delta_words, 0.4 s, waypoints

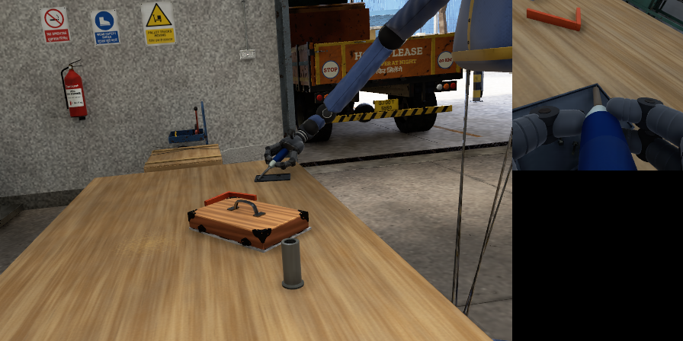R 37 407 1850, -70 47 -54, -69 -26 67, 18, tips 0 -21 157, 15 17 159, -15 22 159. Base. Camera 1222, -2 23 97, 100 8 0

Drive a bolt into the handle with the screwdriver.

R left 2 up 1 tipnear 12 cw 8 tipright 10 close 15t500514492i500493497m500484493 B500500500
